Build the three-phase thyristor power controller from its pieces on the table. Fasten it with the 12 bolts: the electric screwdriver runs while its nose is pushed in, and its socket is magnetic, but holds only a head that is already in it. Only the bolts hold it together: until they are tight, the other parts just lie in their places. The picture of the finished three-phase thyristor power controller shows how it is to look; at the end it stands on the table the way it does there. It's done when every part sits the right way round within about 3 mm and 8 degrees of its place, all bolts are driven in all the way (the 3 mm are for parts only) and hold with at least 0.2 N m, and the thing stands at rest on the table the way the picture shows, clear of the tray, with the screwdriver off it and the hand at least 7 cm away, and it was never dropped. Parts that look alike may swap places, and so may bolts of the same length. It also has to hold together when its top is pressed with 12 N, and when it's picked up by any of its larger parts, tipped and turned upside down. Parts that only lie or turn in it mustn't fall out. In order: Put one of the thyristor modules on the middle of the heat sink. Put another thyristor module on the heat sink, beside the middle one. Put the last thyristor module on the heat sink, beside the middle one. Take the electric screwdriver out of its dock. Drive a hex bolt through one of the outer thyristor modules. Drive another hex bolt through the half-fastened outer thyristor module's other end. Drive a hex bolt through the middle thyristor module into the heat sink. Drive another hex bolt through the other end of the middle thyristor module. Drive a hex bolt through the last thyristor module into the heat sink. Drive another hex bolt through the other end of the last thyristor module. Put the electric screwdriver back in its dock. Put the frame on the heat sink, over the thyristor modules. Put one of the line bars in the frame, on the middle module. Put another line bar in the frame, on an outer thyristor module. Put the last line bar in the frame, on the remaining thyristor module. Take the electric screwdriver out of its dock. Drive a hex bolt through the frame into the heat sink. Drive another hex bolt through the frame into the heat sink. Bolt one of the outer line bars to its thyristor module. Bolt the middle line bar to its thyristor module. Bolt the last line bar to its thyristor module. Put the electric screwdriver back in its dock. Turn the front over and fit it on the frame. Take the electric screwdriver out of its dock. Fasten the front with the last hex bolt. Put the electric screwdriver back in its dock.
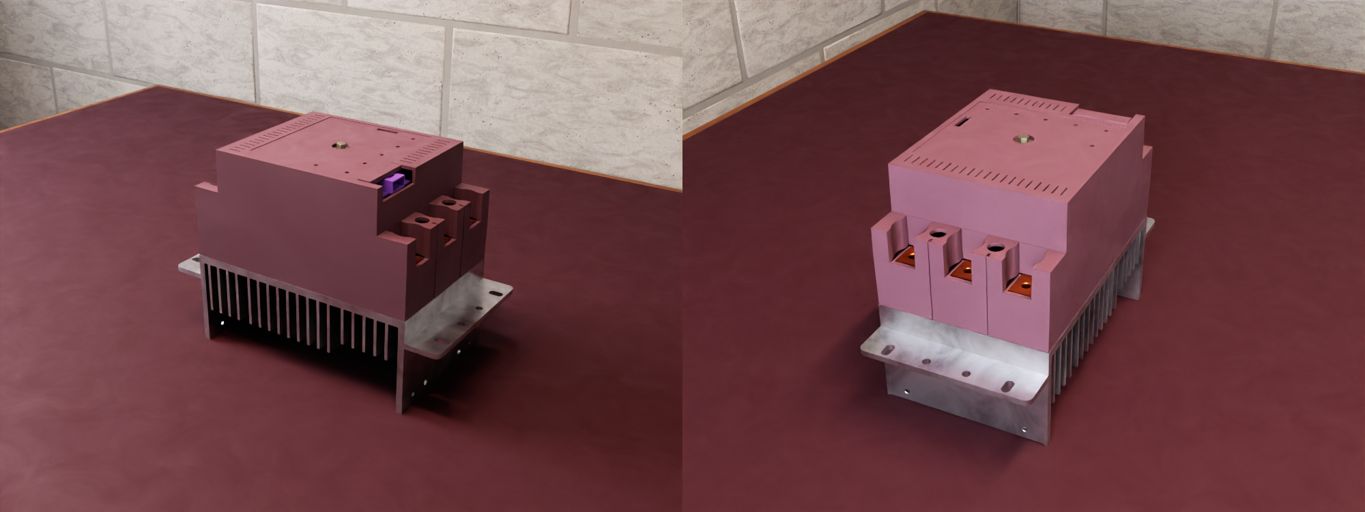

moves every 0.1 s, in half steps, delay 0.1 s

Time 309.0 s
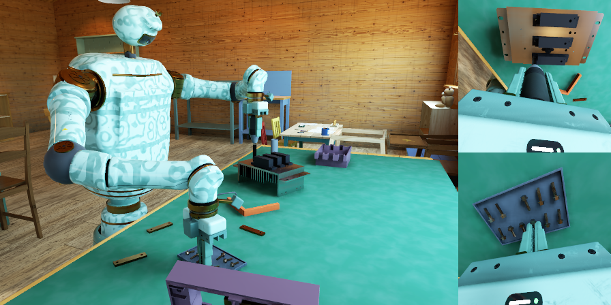C513 R482609426500600500561500421004e410544426 L523559570499600499546500411037e508521639

hold
hold
L500510500
hold
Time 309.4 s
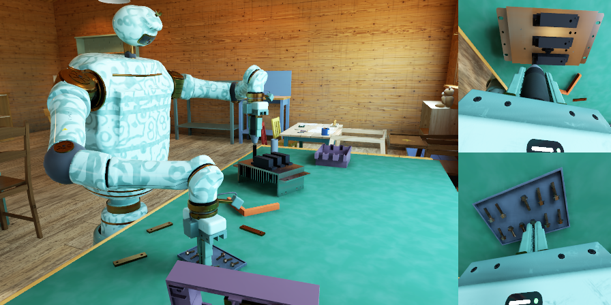C513 R482609426500600500561500421004e410544426 L523559570499600499546500411037e508521639

hold
hold
hold
hold
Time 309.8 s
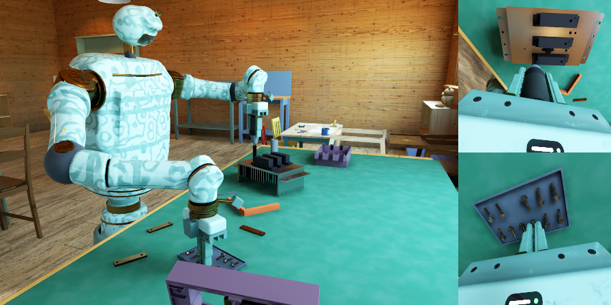C513 R482609426500600500561500421004e410544426 L523559570499600499546500411037e508521639

L500510500
hold
hold
hold
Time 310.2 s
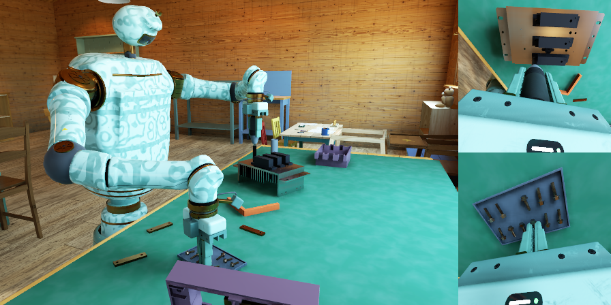C513 R482609426500600500561500421004e410544426 L523559570500600499546500411037e508521639

hold
hold
L501510502
hold
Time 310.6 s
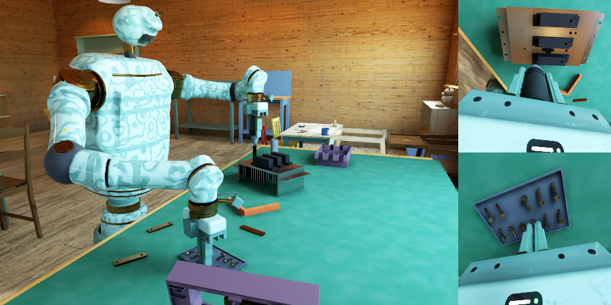C513 R482609426500600500561500421004e410544426 L523559570500600499546500411037e508521639

hold
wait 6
Le501450513
hold
R502500499 L501510502
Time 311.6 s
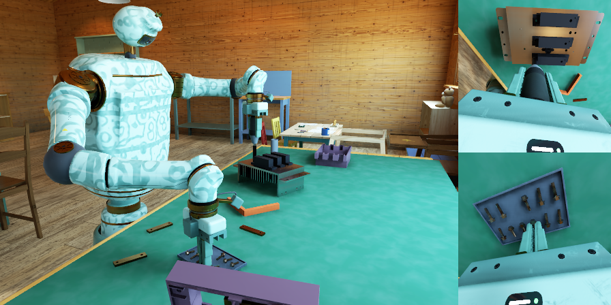C513 R482609427500600500561500421004e410545425 L523559570500600499546499411037e508517640

hold
hold
hold
hold
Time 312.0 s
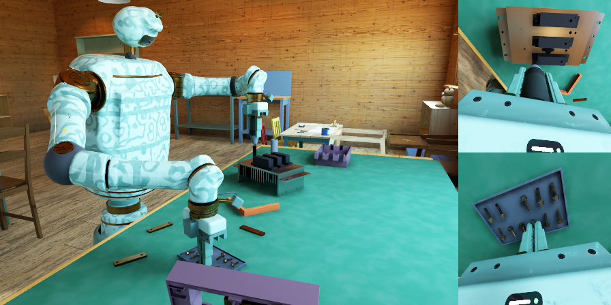C513 R482609426500600500561500421004e410545425 L523559570500600499546499411037e508515640

hold
hold
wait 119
R500492500 L500504500
R501484502 L500496500
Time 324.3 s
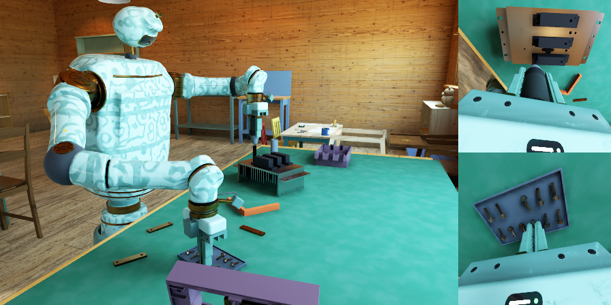C513 R482609426500600500561500421004e410545425 L523559570500600499546499411037e508515640

R504472514507498495500 L500482500
R507464527513496490500 L498468501
R512458543523492483500 L497450497
R516458558532490478500 L493444490500498500500
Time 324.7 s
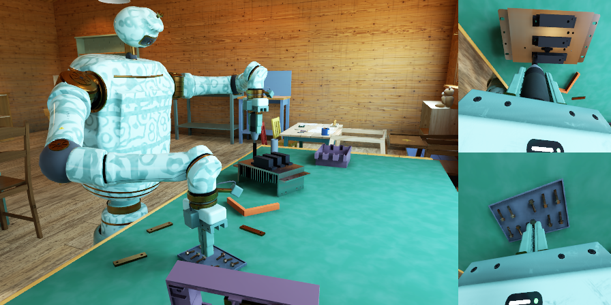C513 R483602431505600507563502422004e409543424 L523554570500600499546499411037e509512640

R520464567536490473500 L489450470500492500500
R520468572539490470500 L486458452500488500500
R521466574540492467500 L481466434500484500500
R521460574540492466500 L477472421500480500500
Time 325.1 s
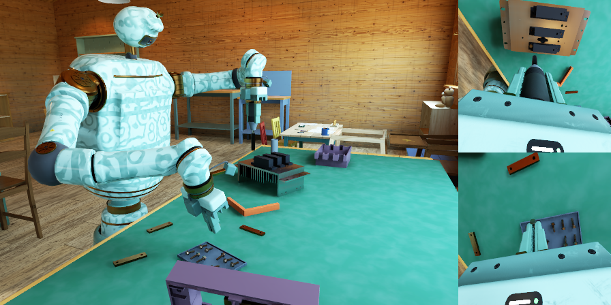C513 R488594446524591534570508429004e403544423 L521544562500600499552499415037e511505634

R521458574538490466500 L474476413500478500500
R521458574538492466500 L471480412499478498500
R521458574539494464500 L469484413499480498500
R522454571538494462500 L469488413499480498500
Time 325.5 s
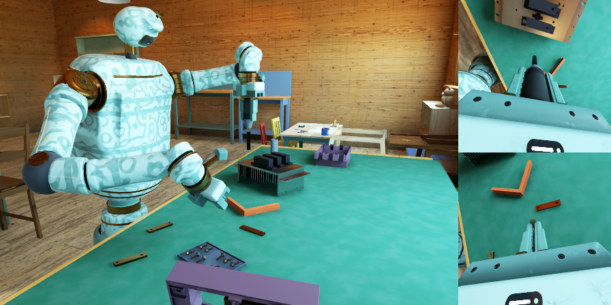C513 R493585462542569559576508436004e398550425 L515540543500600500566500425037e516498616

R520454572536494463500 L468492411498478501500
R517456571535494465500 L469492413498478501500
R516460567533496466500 L467492414497478499500
R517464565530498470500 L467488414497478499500
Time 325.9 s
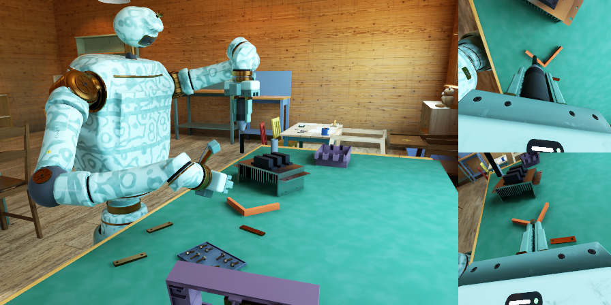C513 R498575477554537576581503441004e396560432 L508538523500600500577500437037e516492597

R517474556523498477500 L469490413499480498500e481490415
R519486544513500486500e515532541 L471490412499480498500
R515496530506500493500 L472490419498480501500
R508500518 L475488430497482499500
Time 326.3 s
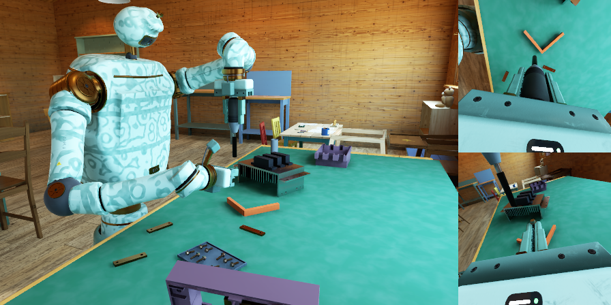C513 R502570488557517580582499442004e398569441 L501536504500600501586500450037e511489577

R505502511 L481494450497488499500
L488496466497492499500
L495498483
hold
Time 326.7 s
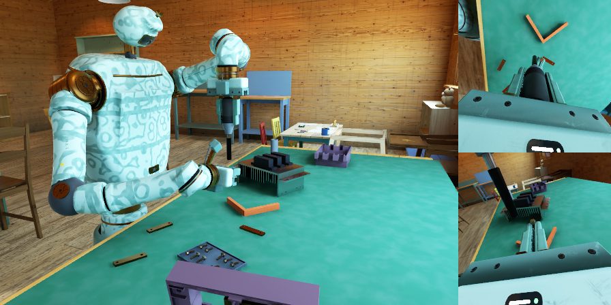C513 R503571490557517580582499442004e400570443 L497536494501600500591499458037e505487566

hold
hold
hold
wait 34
L502498499500502500500
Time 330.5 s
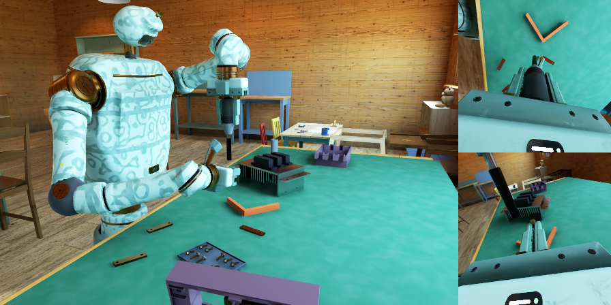C513 R503571490557517580582499442004e400570443 L497536494501600499590499457037e505487566

L507500495501506502500
L514504487501514502500
L521508482500520500500
L520508485499518498500
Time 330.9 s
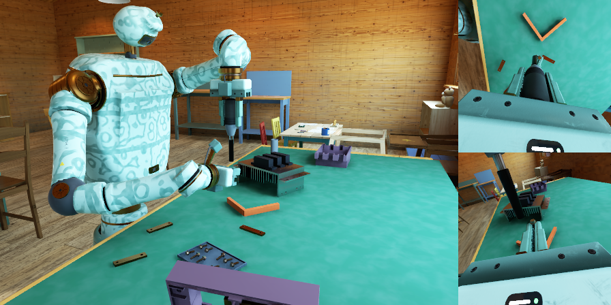C513 R503571490557517580582499442004e400570443 L500537491500600500587500451037e505489564

L511506491497510499500
L506502498498504501500
R498498501 L502502499500502500500
L500500500
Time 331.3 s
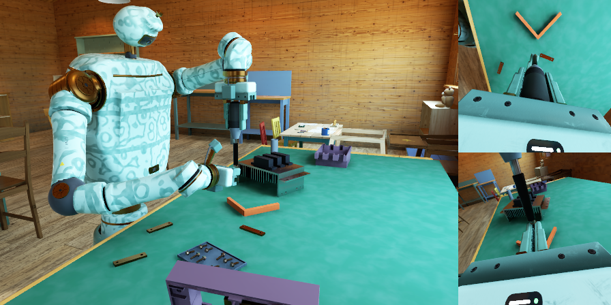C513 R503571490557517580582499442004e400570443 L502539490500600499583500445037e505492562

hold
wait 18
L498498501
L498500501
L498504501
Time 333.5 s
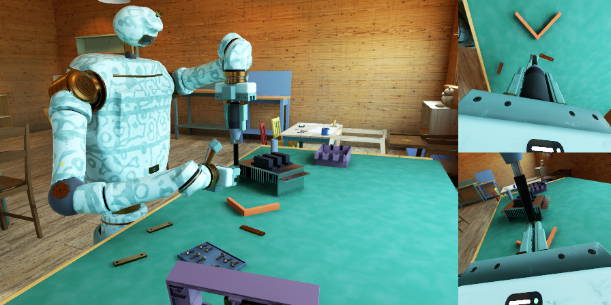C513 R503571490557517580582499442004e400570443 L502539490500600499583500444037e505492562

L498504501500498500500
L498502501500490500500
L500502500500480500500
L501502502500474500500
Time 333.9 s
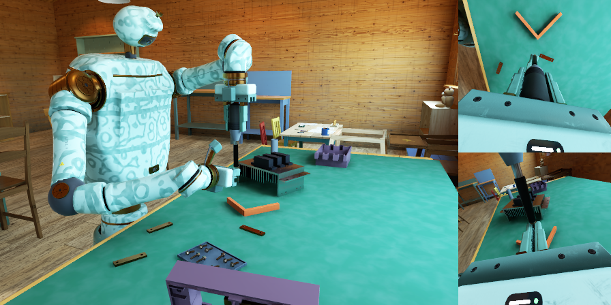C513 R503571490557518580582499442004e400570443 L502540489500600499585500447037e505492562

L499502503500470500500
L499502503500468500500
L498500501500470500500
L498500501500476500500
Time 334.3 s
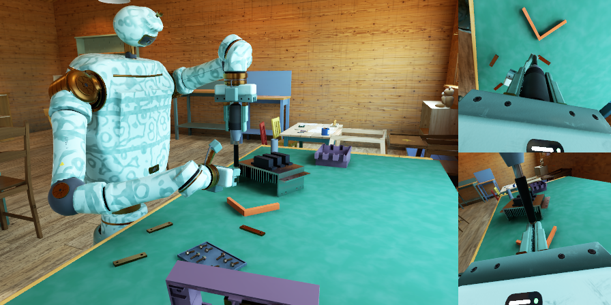C513 R503571490557518580582499442004e400570443 L503540490500600499594500467037e504490562

L498502501500484500500
R498496501502500499500
hold
hold
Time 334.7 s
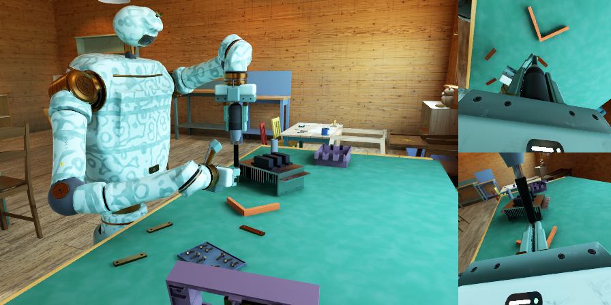C513 R503571490557518580582499442004e400570443 L502540489500600500598500479037e504489562

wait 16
L498502501500502500500
L498502501500510500500
L498502501500520500500
L498502501500534500500
L498498501500544500500
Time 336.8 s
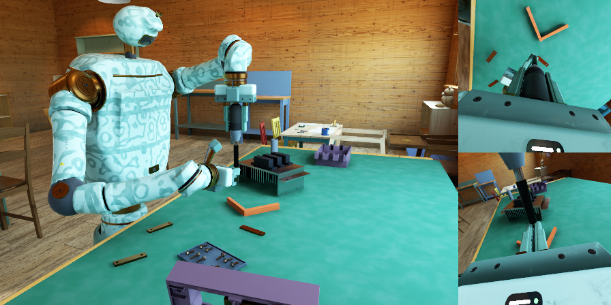C513 R503571490557517580582499442004e400570443 L502540489500600500596500472037e504490562

L498498501500546500500
L498498501500536500500
L498498501500510500500
R501498502 L498498501500484500500
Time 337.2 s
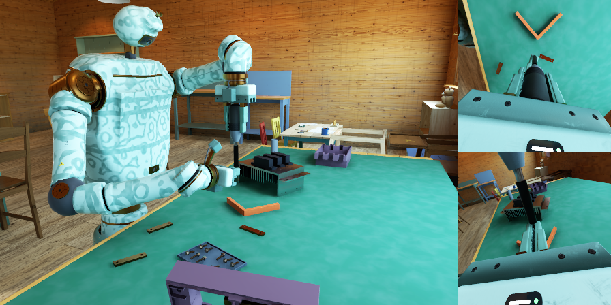C513 R503571490557517580582499442004e400570443 L502540489500600500583500444037e505493562

L498498501500464500500
L498498501498452501500
R498498501 L498498501498450501500
L498498501500454500500
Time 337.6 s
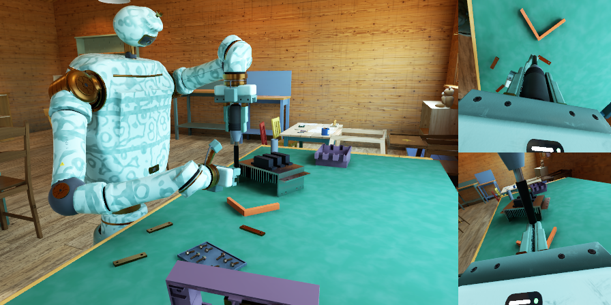C513 R503571490557517580582499442004e400570443 L503540489500600500594500465037e504491562

L498498501500466500500
L498498501500480500500
L498498501
hold
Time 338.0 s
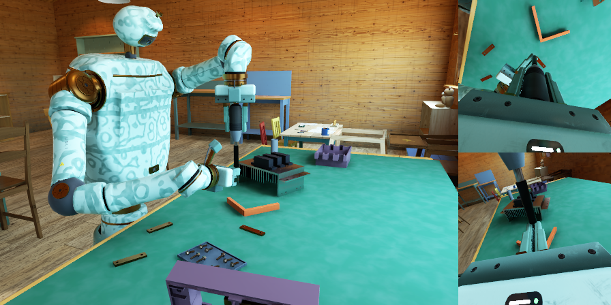C513 R503571490557517580582499442004e400570443 L502540489500600500600500491037e503488562

hold
hold
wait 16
L496498502
L496496500
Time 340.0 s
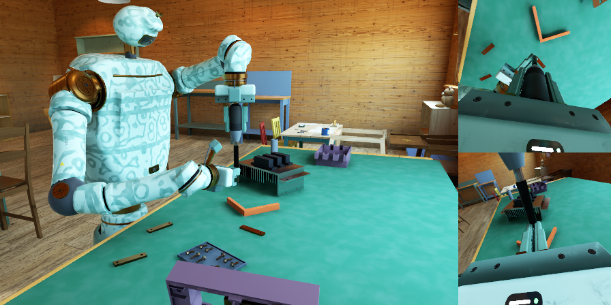C513 R503571490557517580582499442004e400570443 L502540489500600500600500491037e503488562

L494496501
L494496502
hold
hold
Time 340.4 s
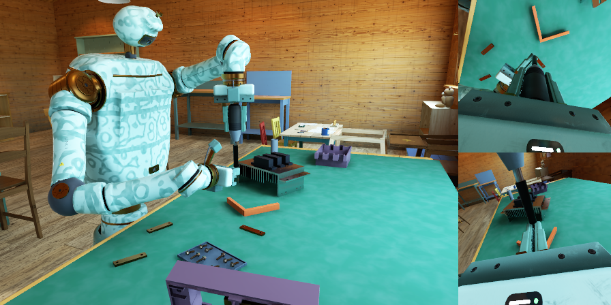C513 R503571490557517581582499442004e400570443 L502540490501600500600499491037e503488562

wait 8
L498498501
L500498500
hold
L500498500
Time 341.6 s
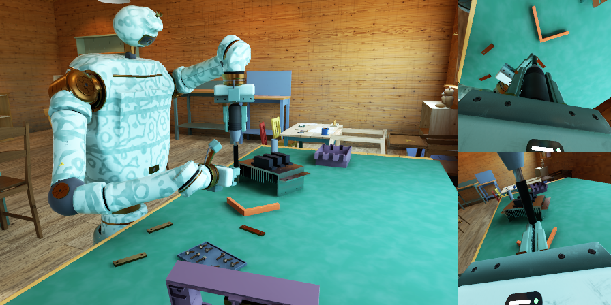C513 R503571490557517580582499442004e400570443 L502540489501600500600499491037e503488562

L498500501
hold
L498500501
L498500501
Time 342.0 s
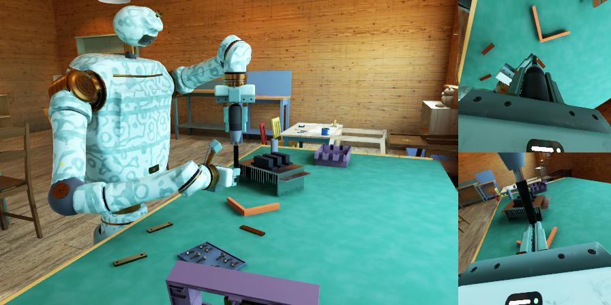C513 R503571490557517580582499442004e400570443 L502540489500600500600500491037e503488562

hold
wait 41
R500498500500500500514
R500498500500500500510
hold
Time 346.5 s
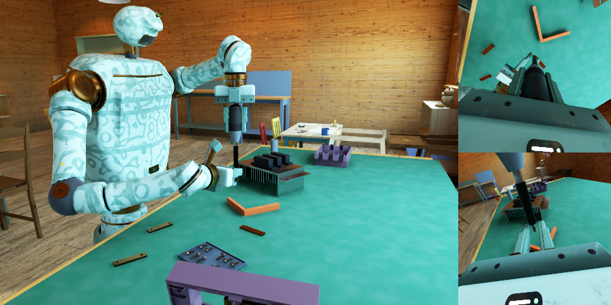C513 R503571490557517580582499442016e400570443 L502541489500600500600500491037e503488562

L499498503
R496498500
R493496494
R488498483498500501500
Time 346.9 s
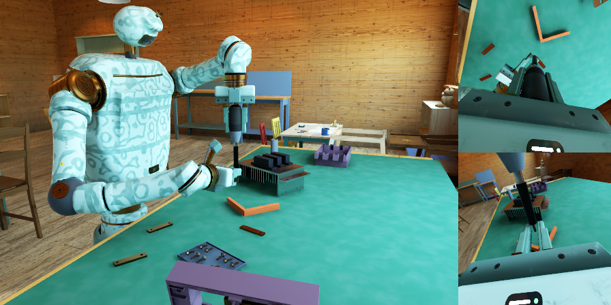C513 R503571490557517580582499442014e400570443 L502541490500600500600500491037e504488562

R483504470494502507500
R479514457485502515500 L501498506
R477524447477502523500 L506496513
R475532441471502530496 L516498528
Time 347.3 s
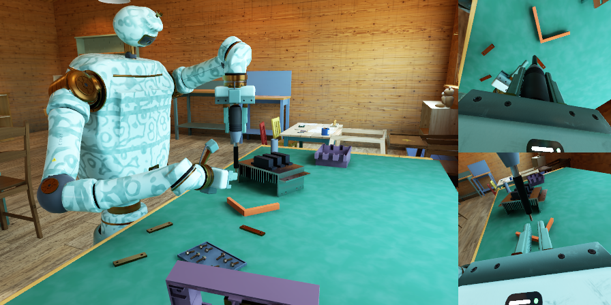C513 R499573482556528578581501441014e397566438 L502541490500600500600500491037e504489562

R476540439465502535500 L526500550
R477542436464504537500 L536502569
R477540436464506537500 L544504581
R474538435461508536500 L548506586
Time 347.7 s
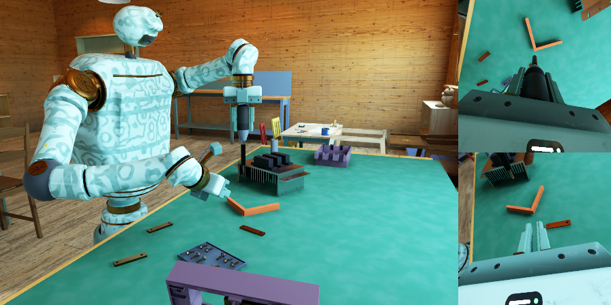C513 R494582468546560565578508438009e396555428 L510542502500600499600500491037e509489573

R474538435460508534500 L550506585
R475536432462508534500 L550504587
R474536429462510534500 L552504591
R474532429460510534500 L552502591
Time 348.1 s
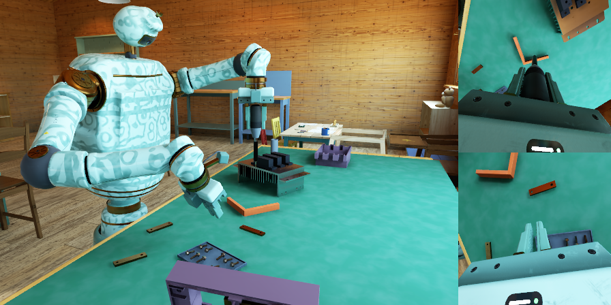C513 R488590453530586541571509430009e399546424 L521544521500600499600500491037e515491591

R473532431460510533500 L550502592
R474528435461508530500 L549504590
R477524440464508527500 L547506584
R480520454472508521500 L540510572
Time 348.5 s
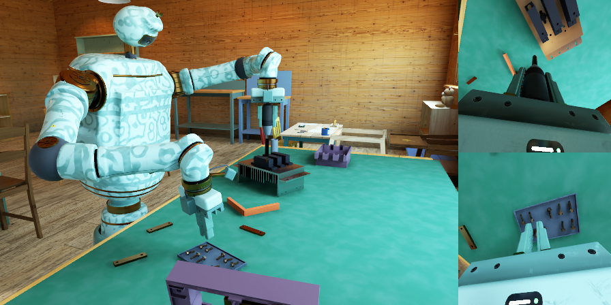C513 R482597437509599512564504423009e404541422 L533545541500600499600500491037e516494609

R486514471482504514500 L527512552
R492508486488502507500 L514512529
L506508513
R498500501 L500504504
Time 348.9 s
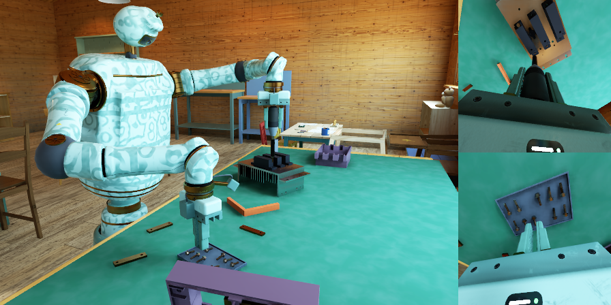C513 R480600431500600499561499421009e407540423 L538549550500600500600500491037e515498619

L498500501
hold
hold
hold
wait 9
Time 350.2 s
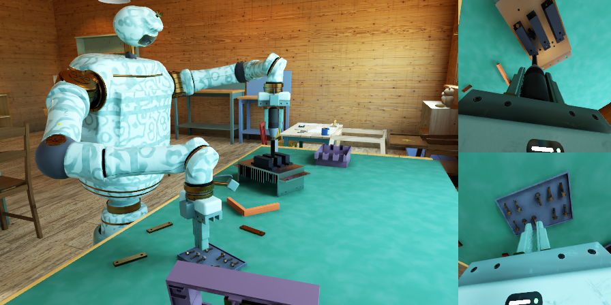C513 R480600431500600499561499421009e407540423 L538549551500600500600500491037e515498619

hold
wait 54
R497504499 L498500501
R495510498 L498504501
R492518497501500502500 L498508501
